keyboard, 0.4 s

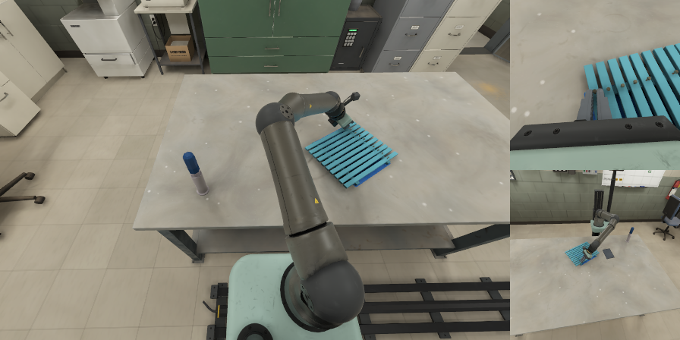R 422 633 701, 63 74 25, 38 -1 -92, 6. Base. Camera 674, 0 82 57, 100 0 0

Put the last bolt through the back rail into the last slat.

> d1 f1 x6
